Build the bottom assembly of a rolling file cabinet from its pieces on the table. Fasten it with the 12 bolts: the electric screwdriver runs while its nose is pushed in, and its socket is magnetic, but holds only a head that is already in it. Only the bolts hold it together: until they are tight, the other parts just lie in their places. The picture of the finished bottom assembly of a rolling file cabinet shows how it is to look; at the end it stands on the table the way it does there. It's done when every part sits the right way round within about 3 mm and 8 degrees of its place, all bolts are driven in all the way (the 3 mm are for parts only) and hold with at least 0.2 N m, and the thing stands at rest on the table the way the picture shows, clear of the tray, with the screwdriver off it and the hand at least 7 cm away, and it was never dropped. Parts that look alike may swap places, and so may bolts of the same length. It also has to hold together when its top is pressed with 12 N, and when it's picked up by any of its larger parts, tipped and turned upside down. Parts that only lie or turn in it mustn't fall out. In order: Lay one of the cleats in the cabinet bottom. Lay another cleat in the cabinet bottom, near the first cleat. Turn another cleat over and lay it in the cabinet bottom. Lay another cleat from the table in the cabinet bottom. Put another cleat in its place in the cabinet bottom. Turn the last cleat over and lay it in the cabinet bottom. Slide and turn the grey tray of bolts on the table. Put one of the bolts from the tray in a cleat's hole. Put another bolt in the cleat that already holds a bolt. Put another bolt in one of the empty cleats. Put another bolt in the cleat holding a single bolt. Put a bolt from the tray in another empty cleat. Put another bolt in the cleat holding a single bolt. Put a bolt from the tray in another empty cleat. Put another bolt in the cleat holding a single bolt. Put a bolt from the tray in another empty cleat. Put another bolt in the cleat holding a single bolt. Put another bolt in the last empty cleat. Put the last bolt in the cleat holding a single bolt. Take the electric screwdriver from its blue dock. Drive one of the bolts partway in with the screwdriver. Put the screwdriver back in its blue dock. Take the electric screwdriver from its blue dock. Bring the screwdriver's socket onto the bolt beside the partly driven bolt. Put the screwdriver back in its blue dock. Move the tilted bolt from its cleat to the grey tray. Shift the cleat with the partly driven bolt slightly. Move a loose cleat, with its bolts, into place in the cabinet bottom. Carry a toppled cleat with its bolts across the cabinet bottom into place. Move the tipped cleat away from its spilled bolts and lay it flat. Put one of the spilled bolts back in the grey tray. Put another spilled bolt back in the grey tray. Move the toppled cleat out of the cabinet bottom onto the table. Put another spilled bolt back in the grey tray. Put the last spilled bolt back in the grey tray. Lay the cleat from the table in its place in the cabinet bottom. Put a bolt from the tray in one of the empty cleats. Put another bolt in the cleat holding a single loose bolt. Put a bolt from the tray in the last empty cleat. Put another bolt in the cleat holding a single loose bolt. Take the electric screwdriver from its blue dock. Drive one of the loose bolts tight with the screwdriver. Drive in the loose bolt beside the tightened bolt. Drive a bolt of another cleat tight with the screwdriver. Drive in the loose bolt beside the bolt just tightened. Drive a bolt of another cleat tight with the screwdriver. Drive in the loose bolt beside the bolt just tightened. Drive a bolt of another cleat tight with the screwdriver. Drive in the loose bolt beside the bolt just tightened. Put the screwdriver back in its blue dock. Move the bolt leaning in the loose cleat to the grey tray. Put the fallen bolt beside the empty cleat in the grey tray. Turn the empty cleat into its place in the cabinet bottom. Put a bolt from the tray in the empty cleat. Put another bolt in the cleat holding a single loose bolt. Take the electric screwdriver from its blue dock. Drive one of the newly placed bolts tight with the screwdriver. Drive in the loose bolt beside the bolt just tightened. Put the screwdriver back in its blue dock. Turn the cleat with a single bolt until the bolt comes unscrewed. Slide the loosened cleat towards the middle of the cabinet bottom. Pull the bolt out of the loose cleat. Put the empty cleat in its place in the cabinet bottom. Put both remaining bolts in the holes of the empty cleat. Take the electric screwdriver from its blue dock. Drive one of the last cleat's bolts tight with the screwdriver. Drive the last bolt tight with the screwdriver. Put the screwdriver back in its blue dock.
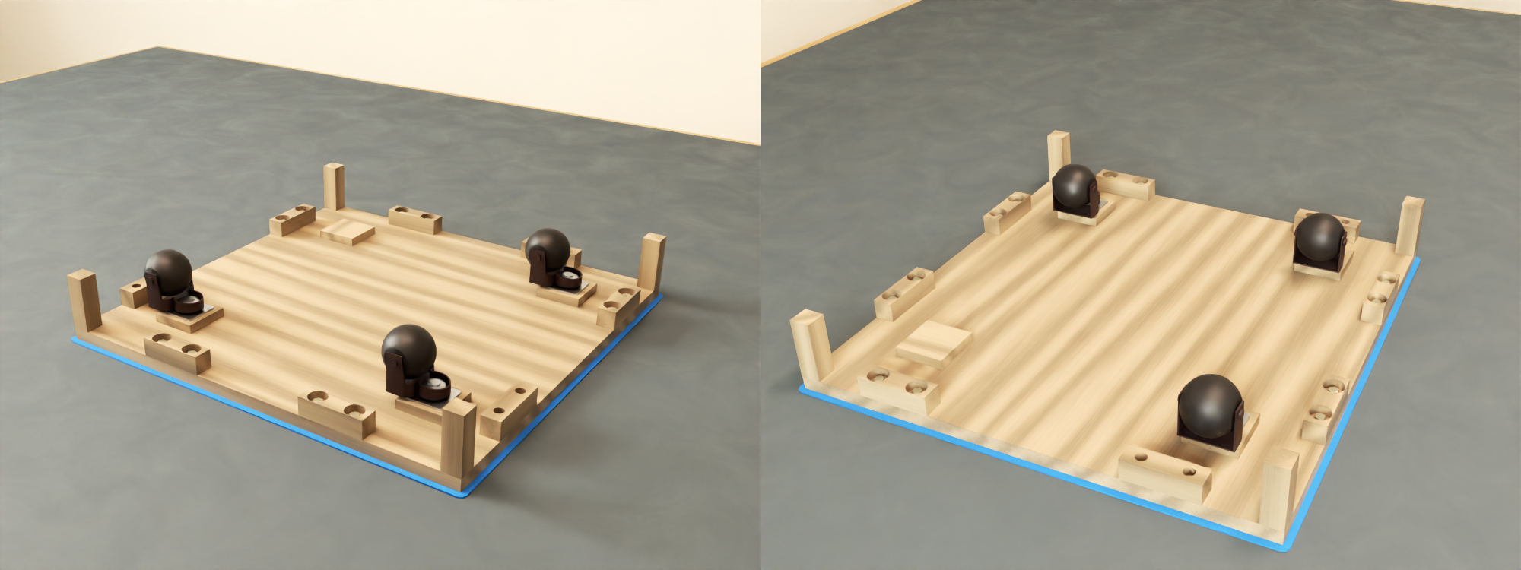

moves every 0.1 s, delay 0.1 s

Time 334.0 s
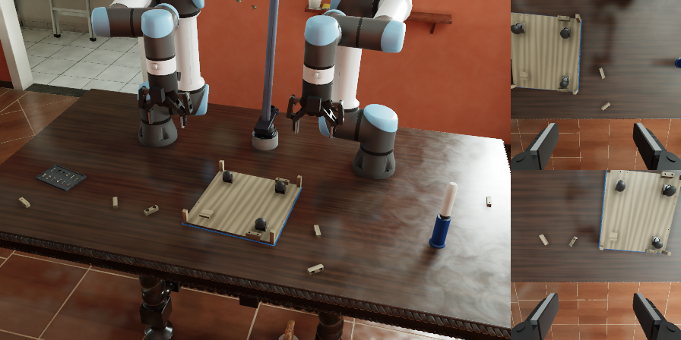C534 R440679570500600500597500474085 L540677553500600500597500474085

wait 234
R498500500 L500501500
R494499502 L501505500499502500500
R487497504 L502511500498505501500
R477495505 L504518501496508501500
R468494507 L505525501495511502500
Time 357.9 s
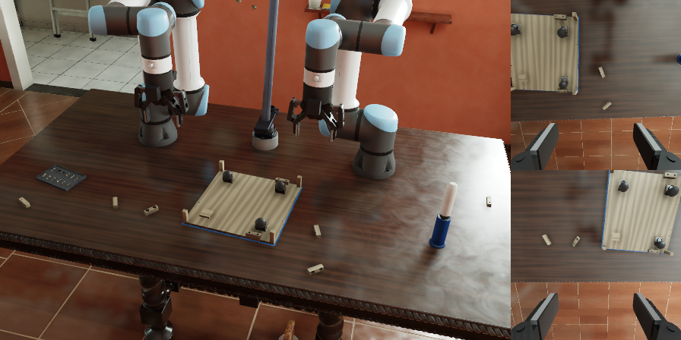C534 R435678571500600500597500474085 L541682554500600498595500468085

R459493510 L505532501494514503500
R454492512 L505537502493515503477
R451493514 L505538503492516504500
R450495515 L505537503492517504500
R448498514 L506537503493517505500
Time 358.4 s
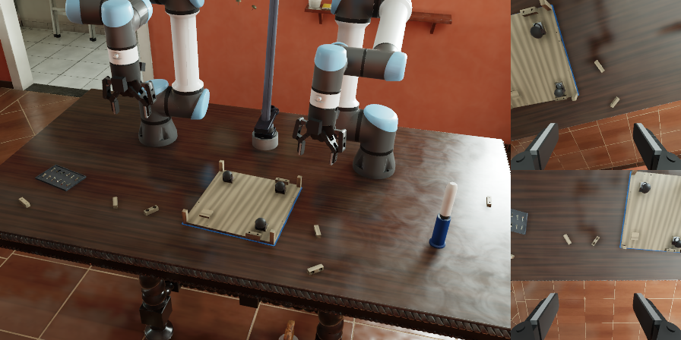C534 R410674578501600499597499474085 L543701554491599488581500442085

R448500513 L505537502493516505500
R449502513 L505537502493516506500
R450504513 L506537503494517506500
R451506513 L506537502494517506500
R454507512 L505538502495516506500
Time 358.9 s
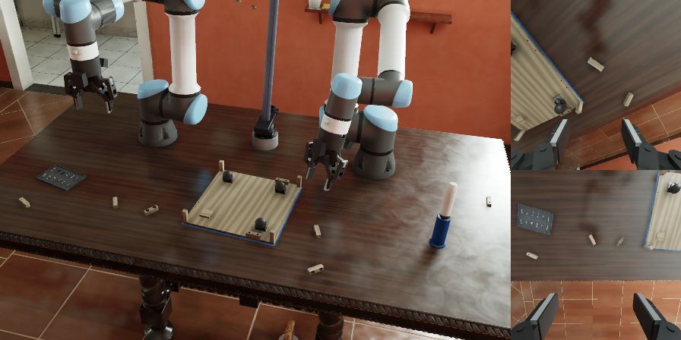C534 R382676586501600499597499474085 L546721556476595482559500420062

R460508511 L505539503495516507500
R469507509 L505539503496517507500
R479505506 L505539503496517507500
R488502502 L505538502497516508500
R495501501 L505537503498516508500
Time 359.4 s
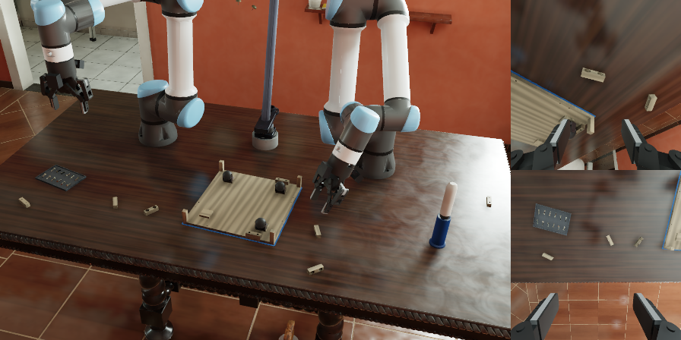C534 R367678590500600499597499474085 L549742557458590487532501405062

L505534503498515507500
L504529502498513506500
L503524502499510505500
L502516502499507503500
L501509502500504502500
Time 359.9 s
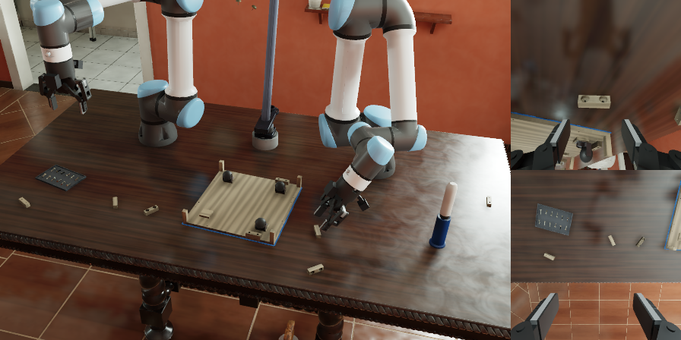C534 R367679590500600500597500474085 L550756558447584495510500400062

L501504501
hold
hold
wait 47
L500501500
L500503500
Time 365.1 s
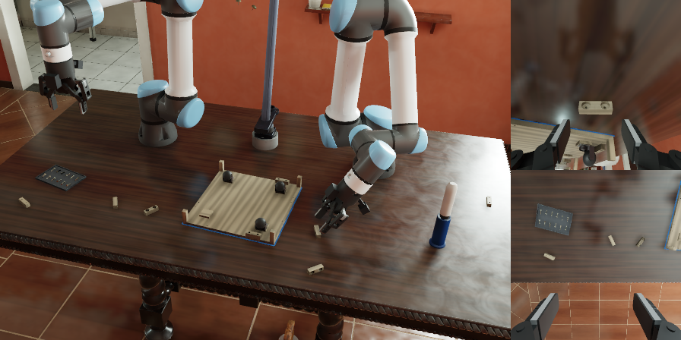C534 R367679590500600500597500474085 L551758558446584496509501400062

L501505500
L501507500
L501509500500501500500
L501510500
L500508500
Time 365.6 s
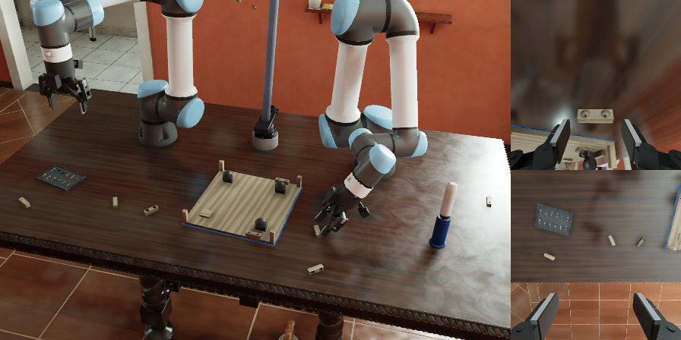C534 R367679590500600500597500474085 L551762558446584497508501400062

L500505500
L500503500
L500502500
hold
hold
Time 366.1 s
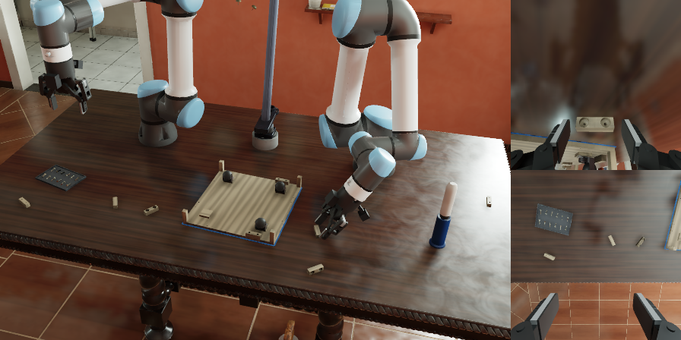C534 R367679590500600500597500474085 L551763558446584497508501400062

L500500500500500500472
hold
hold
L500500500
hold
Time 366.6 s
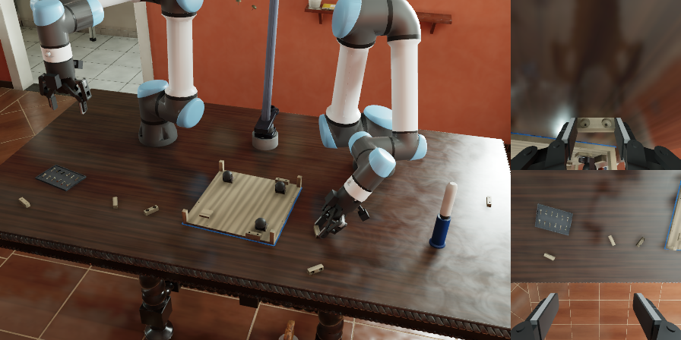C534 R367679590500600500597500474085 L551763558446584497508501400045

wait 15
L500497500
L499492500
L499485501500500498500
L498478502500501495500
L496471503500502492500
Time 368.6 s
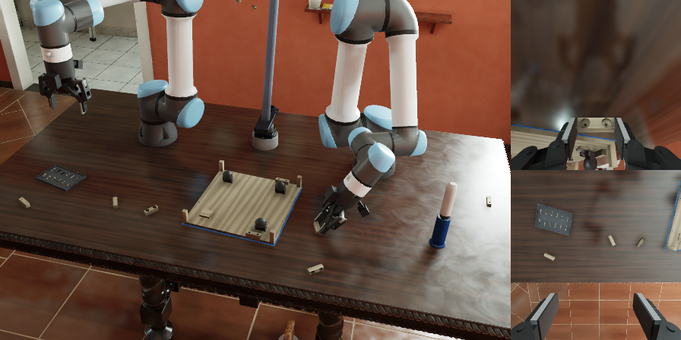C534 R367679590500600500597500474085 L551757559449586497507500400045

L492466506501504489500
L483469512501504485500
L474476518501505483500
L466486523501505482500
L462494527501505482500
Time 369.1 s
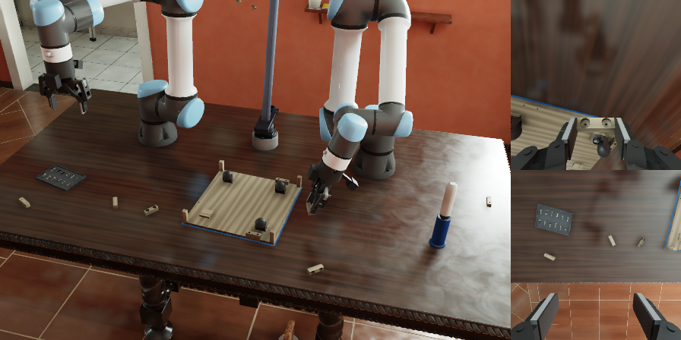C534 R367679590500600500597500474085 L540743567474597500500500400045

L459499530500505483500
L458499531499505484500
L457500532499505484500
L456500532499505483500
L457500531499505483500
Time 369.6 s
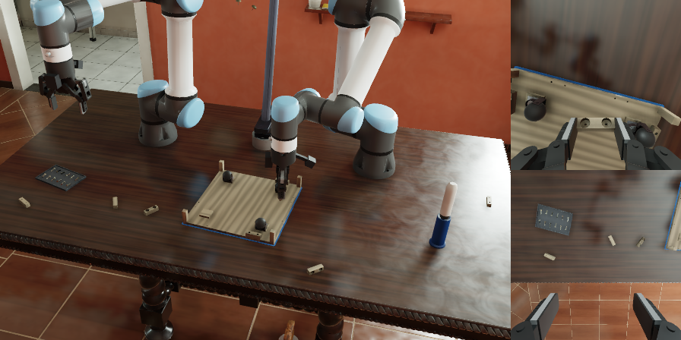C534 R367679590500600500597500474085 L517743583507600499490500400045

L459499530499505483500
L460500529498505483500
L459502529498504483500
L458502529498504483500
L458500529498505484500
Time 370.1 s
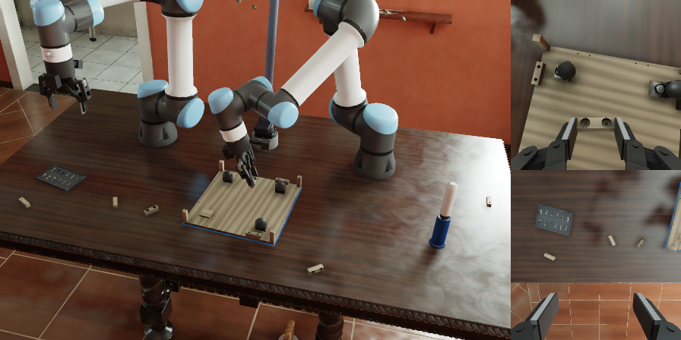C534 R367679590500600500597500474085 L495743600539592492481499402045

L458499530497505484500
L457499531497504483500
L457501530496504482500
L459505527496504482500
L466512522496504482500
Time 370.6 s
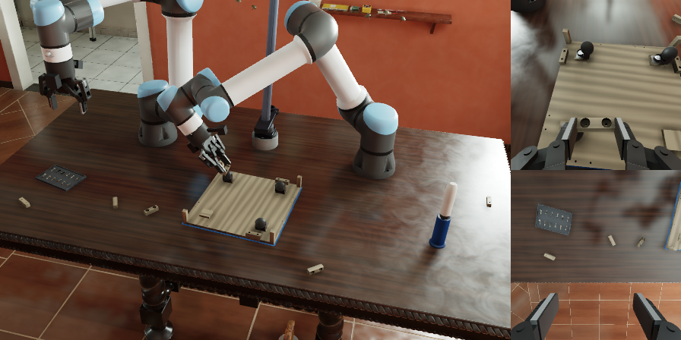C534 R367679590500600500597500474085 L472743616563575481472499404045

L475520517496504483500
L483526511496504486500
L489527506497503488500
L495522502498502491500
L499515500498501495500
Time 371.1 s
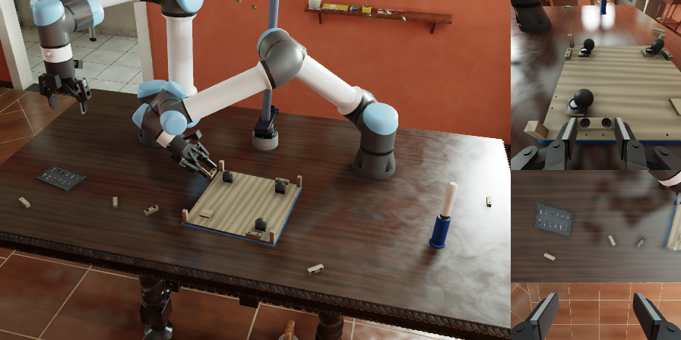C534 R367679590500600500597500474085 L463754622578556472466500406045

hold
L499502500
L500500500500500500500
hold
L500500500
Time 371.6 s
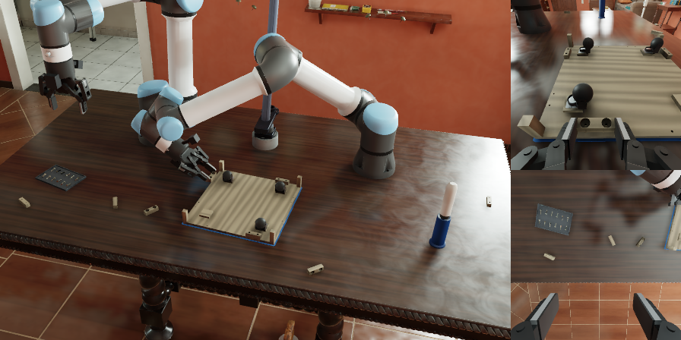C534 R367679590500600500597500474085 L463756622579554471465500406045

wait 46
L500502500
L500504500
L500505500
L500505500
L501506501
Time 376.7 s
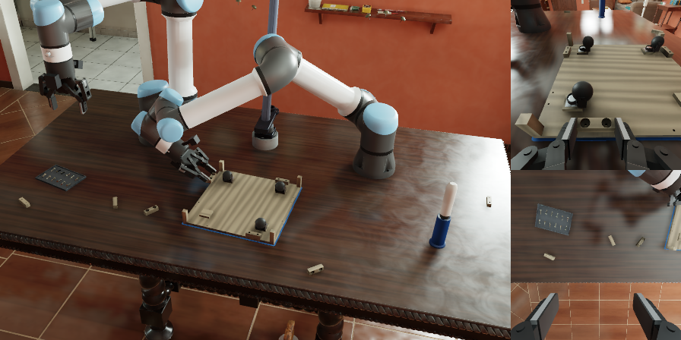C534 R367679590500600500597500474085 L463757622579554471466500406045

L501506501
L500505500
L499505500
L499505500
L500505500
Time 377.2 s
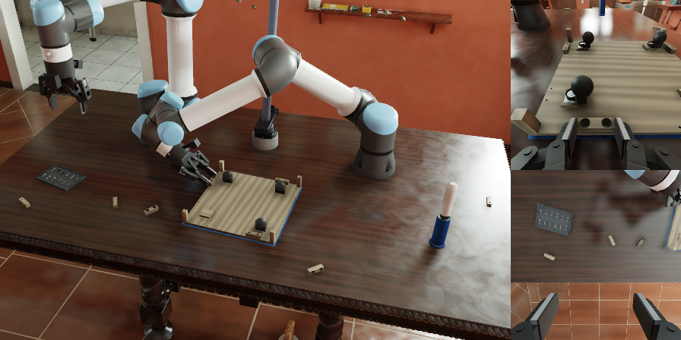C534 R367679590500600500597500474085 L463761622579554471466500406045

hold
L500500500
hold
hold
hold
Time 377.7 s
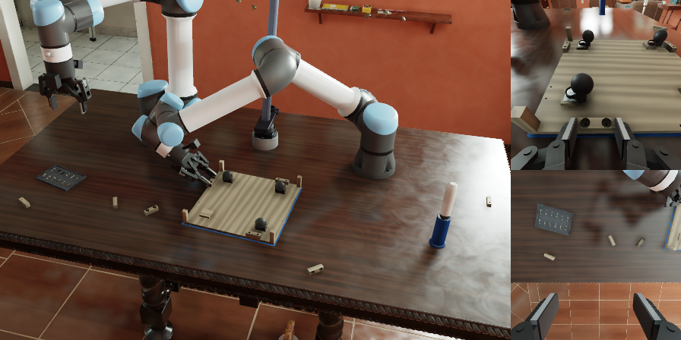C534 R367679590500600500597500474085 L463761622579554471466500406045

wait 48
L500500500500500499514
L500500500500499499510
hold
L500500500500500500500
L500500500
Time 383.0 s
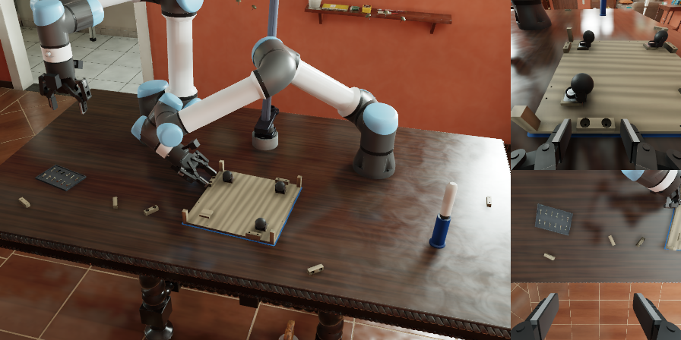C534 R367679590500600500597500474085 L463761622579554471466500406059

hold
hold
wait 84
L500497500
L500494500
L501486499501501502500
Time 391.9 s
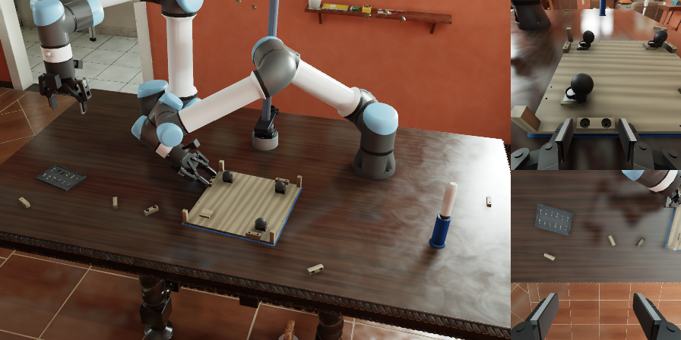C534 R367679590500600500597500474085 L463760622579554471466500406055

L502479498501502503500
L503471495502503506500
L506469491503504508507
L512470483505505511500
L519477476506507512500
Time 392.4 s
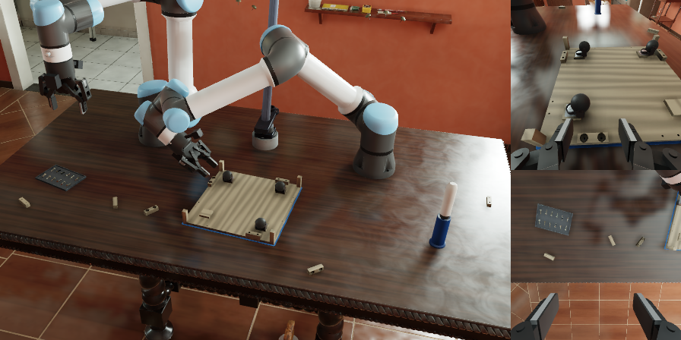C534 R367679590500600500597500474085 L465747619572562470461500408063

L525485467506507514500
L530492463507507514500
L532497459507508514500
L530499457507508514500
L530501457508508514500
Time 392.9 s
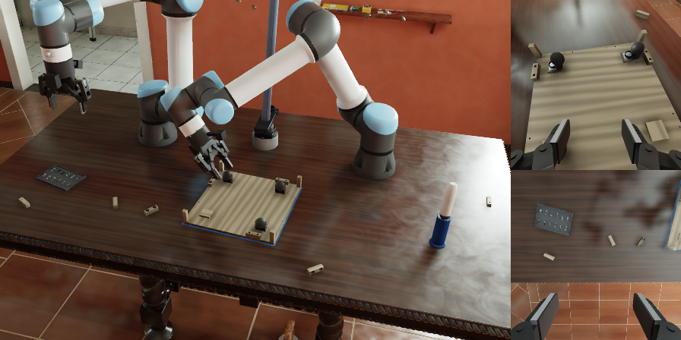C534 R367679590500600500597500474085 L480742600551581471449501414062

L532501458508508514500
L532501458508508513500
L532500457508508513500
L532500458509507513500
L532500458509507512500
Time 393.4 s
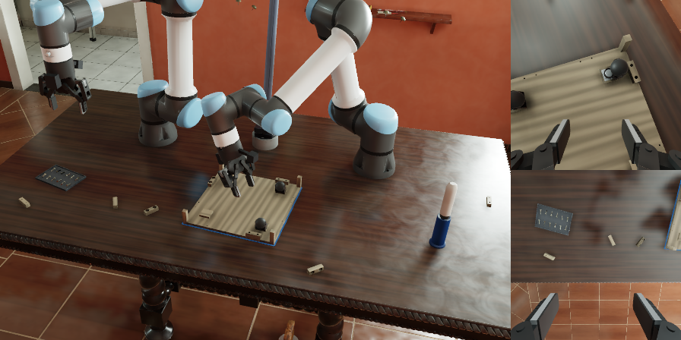C534 R367679590500600500597500474085 L497742577526595480437501422062

L531501459509507511500
L531500458510508511500
L530500457511508511500
L531500456511507511500
L532500457511507510500
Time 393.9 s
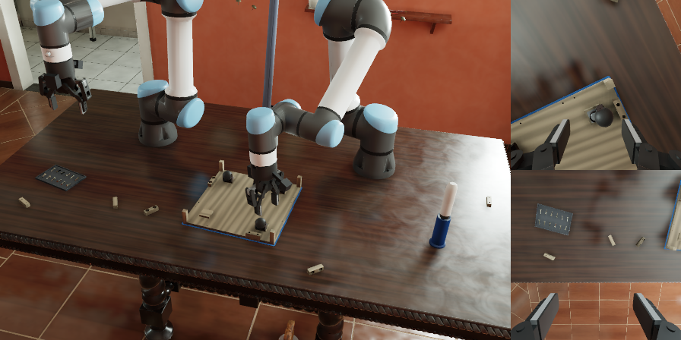C534 R367679590500600500597500474085 L513742554503600498427501432062

L532500457511507510500
L533499457511507510500
L533500458512507509500
L532501459512507508500
L531504461512507508500
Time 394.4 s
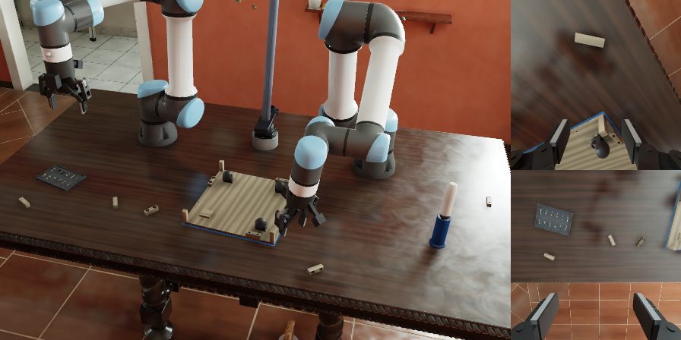C534 R367679590500600500597500474085 L530742531487597520418501442062

L527511466513507508500
L522519472513507508500
L515526481512507507500
L510528488510505505500
L505523495507504503500
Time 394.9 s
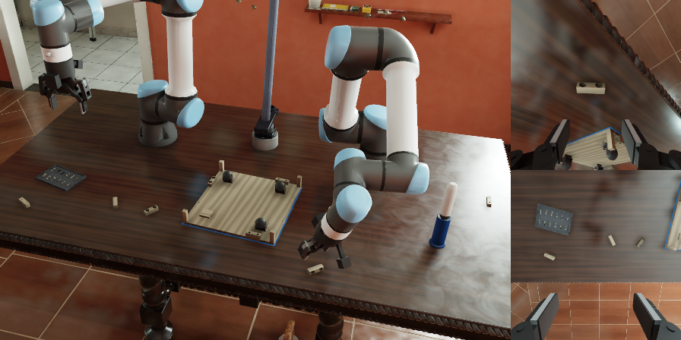C534 R367679590500600500597500474085 L542749516478588542412500453062

L503516498504502502500
L501508499502501501500
hold
hold
hold
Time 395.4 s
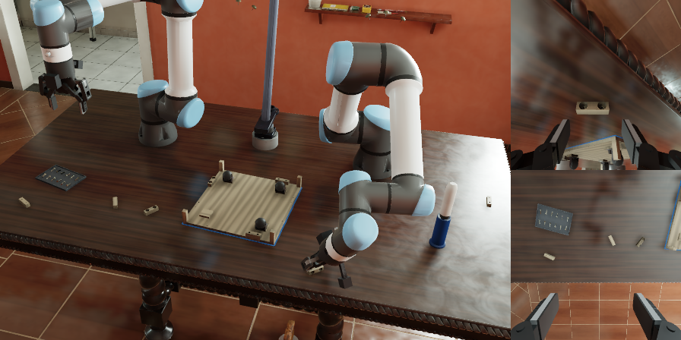C534 R367679590500600500597500474085 L543757515476584550410501456062

hold
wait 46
L500502501
L501505502
L502508502
L502510501
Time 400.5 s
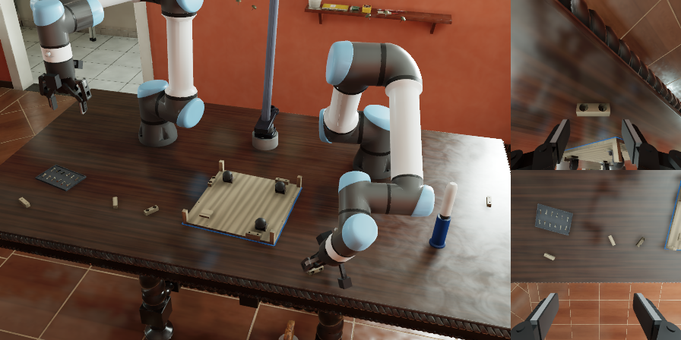C534 R367679590500600500597500474085 L544759515477584549410501456062

L501510501
L501509501
L501506501
L500504501
L500502500
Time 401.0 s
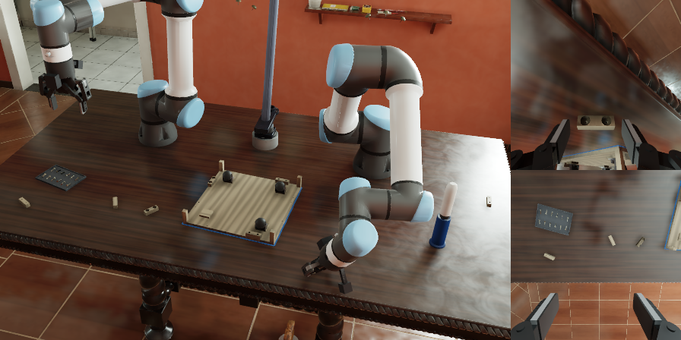C534 R367679590500600500597500474085 L544763516477584550410501456062

hold
L500500500500500500471
hold
hold
hold
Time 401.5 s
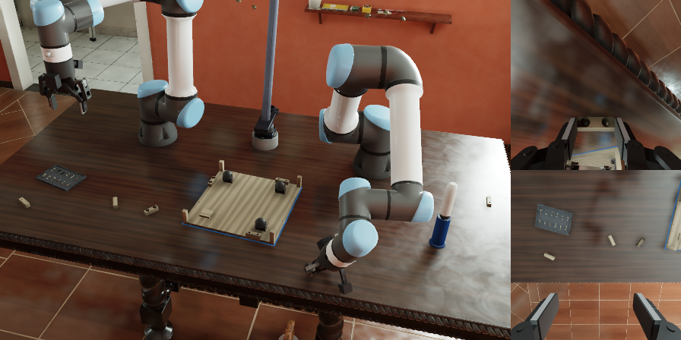C534 R367679590500600500597500474085 L544763516476584550410501456045

L500500500
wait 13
L500498500
L499495501499500500500
L497489502498499499500
L494483505497498498500
L489477508495497497500
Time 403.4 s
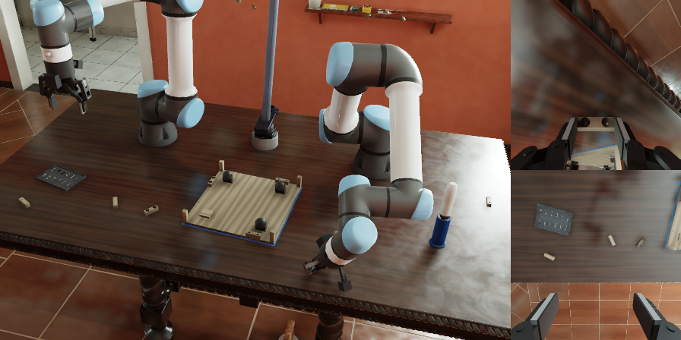C534 R367679590500600500597500474085 L543760516477585548411501455045

L483473512492496496500
L477471516489494494500
L474473520487493492500
L470478523486493491500
L467484525486492491500
